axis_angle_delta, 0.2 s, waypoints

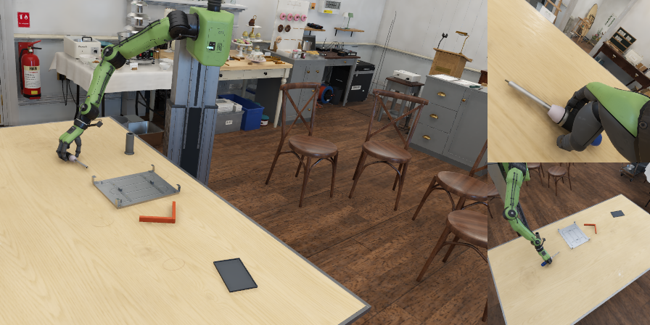R 151 -635 778, 0 0 -100, 49 -87 1, 45, tips 15 17 124, 24 77 125, 6 77 125, -10 40 66. Base. Camera 2065 -723 1657, -82 41 -40, 38 91 15

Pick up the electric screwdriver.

position: 0.0 0.0 0.0; gripper: 4.6; thumb: 0.1 -0.1 0.0; index: -0.1 0.0 0.0; middle: 0.1 0.0 0.0; ring: 0.0 0.0 0.0
base: 0.0 0.0 0.0
